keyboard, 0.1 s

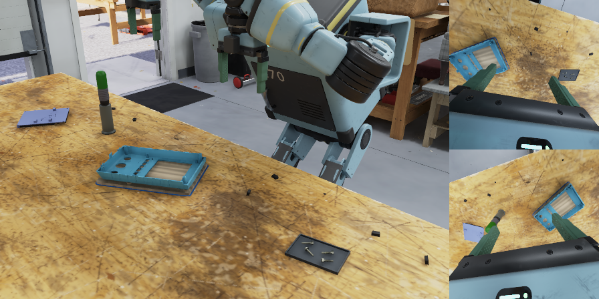R -235 249 1299, -1 100 0, 68 1 -73, 110. L 38 311 1009, 0 100 0, 70 0 -71, 110. Base. Camera 597, 0 44 90, 100 1 0

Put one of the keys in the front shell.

R> a6 f2 w5 k1 e3 j1
